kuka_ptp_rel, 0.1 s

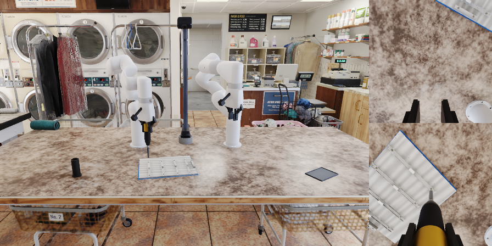R joints 46 -31 -24 145 -12 64 66, 366 -218 219, 0 1 -100, -57 -82 -1, 35. L joints -61 -50 50 127 36 91 -78, 398 259 299, 0 0 -100, -82 -58 0, 26. Camera 1715 -6 627, -96 0 -27, 0 100 0

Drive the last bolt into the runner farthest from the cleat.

R: GRIP(0.0)
